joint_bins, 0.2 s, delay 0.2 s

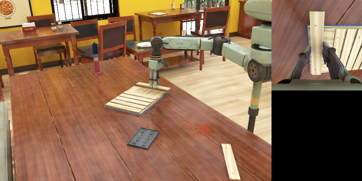R joints 103 94 -86 80 -82 91 -148, 520 -516 60, 9 6 -99, 81 57 11, 35. Torso joints 592. Base. Camera 1223 892 690, -35 -85 -39, -92 40 -5

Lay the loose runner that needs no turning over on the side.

125 127 128 125 128 127 128 57 128 128 128 128
